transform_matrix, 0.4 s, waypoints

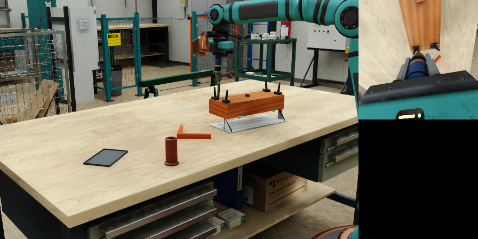R 742 119 237, 2 2 -100, -100 0 -2, 37. Camera -587 1229 505, 80 -54 -26, -57 -82 -2
matrix: 0.002 -1.000 0.016 0.742 -1.000 -0.001 0.022 0.119 -0.022 -0.016 -1.000 0.237; gripper: 0.037

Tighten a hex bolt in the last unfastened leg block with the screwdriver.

matrix: -0.002 -0.971 0.240 0.712 -0.999 -0.008 -0.043 0.127 0.043 -0.240 -0.970 0.235; gripper: 0.027
